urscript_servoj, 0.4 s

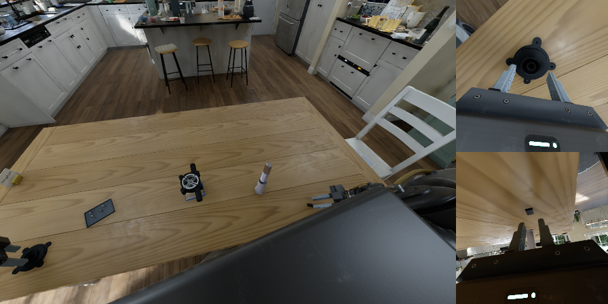R joints 19 88 -101 96 17 34 36, 219 -492 799, 35 65 -67, -88 47 0, 26. L joints 77 64 -118 57 -52 16 36, 436 677 816, 0 0 -100, 80 60 0, 64. Torso joints 798. Base. Camera 121 -26 1487, 59 -22 -78, -35 -94 0
servoj([0.3327, 1.5369, -1.7552, 1.6691, 0.3042, 0.5864, 0.6301]) # right
rq_move(194) # right
servoj([1.3499, 1.1184, -2.0663, 0.9935, -0.9132, 0.2718, 0.6328]) # left
rq_move(106) # left
set_torso([0.798])
set_base([0.000, 0.000, 0.0000])

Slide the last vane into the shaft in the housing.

servoj([0.3187, 1.5215, -1.7619, 1.6571, 0.3400, 0.5735, 0.6522]) # right
